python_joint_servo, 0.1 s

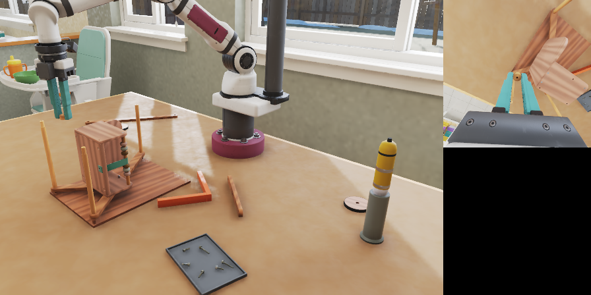R joints 18 44 62 -27 89 -71, 479 -163 957, -1 -1 -100, -45 89 -1, 17. Camera 865 758 1261, -66 -64 -40, -69 72 0
arm.servo_j([0.323, 0.765, 1.076, -0.467, 1.553, -1.246])
arm.gripper.move(0.017)

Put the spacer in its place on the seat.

arm.servo_j([0.247, 0.759, 1.016, -0.502, 1.640, -1.233])
arm.gripper.move(0.000)
